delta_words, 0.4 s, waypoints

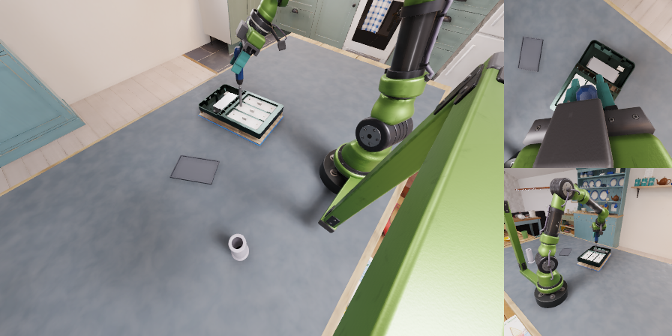R -54 315 613, -56 82 -5, -14 -3 99, 31. Camera 533, 0 84 55, 100 0 0

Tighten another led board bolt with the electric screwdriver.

R down 2 tipaway 0 close 31
